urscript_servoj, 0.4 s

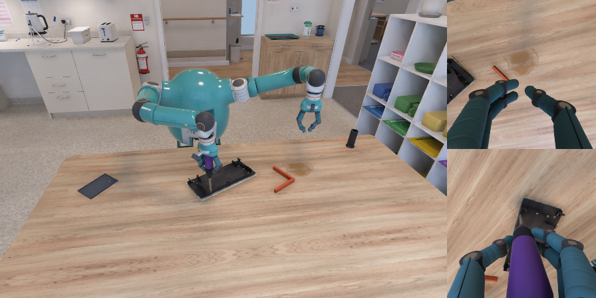R joints 124 32 -76 63 105 -94 -167, 568 22 913, -10 7 -99, -69 -72 2, 25, tips 0 -20 144, 12 23 146, -12 21 146. L joints 101 108 -57 96 -73 104 92, 440 480 1001, 0 1 -100, 27 96 1, 10, tips 0 14 146, 12 -12 146, -12 -13 147. Torso joints 367. Base. Camera 1442 -44 1586, -83 12 -55, 14 99 0
servoj([2.1716, 0.5596, -1.3339, 1.1014, 1.8292, -1.6385, -2.9216]) # right
rq_move(205) # right
set_thumb([0.000, -0.020, 0.144]) # right
set_index([0.012, 0.023, 0.146]) # right
set_middle([-0.012, 0.021, 0.146]) # right
servoj([1.7714, 1.8925, -0.9918, 1.6760, -1.2678, 1.8077, 1.6018]) # left
rq_move(235) # left
set_thumb([0.000, 0.014, 0.146]) # left
set_index([0.012, -0.012, 0.146]) # left
set_middle([-0.012, -0.013, 0.147]) # left
set_torso([0.367])
set_base([0.000, 0.000, 0.0000])

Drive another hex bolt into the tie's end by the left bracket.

servoj([2.1892, 0.5677, -1.3482, 1.1604, 1.7863, -1.6208, -2.8739]) # right
rq_move(229) # right
set_thumb([0.000, -0.019, 0.144]) # right
set_middle([-0.012, 0.020, 0.146]) # right
servoj([1.7702, 1.8937, -0.9929, 1.6770, -1.2674, 1.8057, 1.6012]) # left
rq_move(236) # left
set_thumb([0.000, 0.014, 0.145]) # left
set_index([0.012, -0.013, 0.146]) # left
set_middle([-0.012, -0.012, 0.147]) # left
set_base([0.000, 0.000, 0.0001])
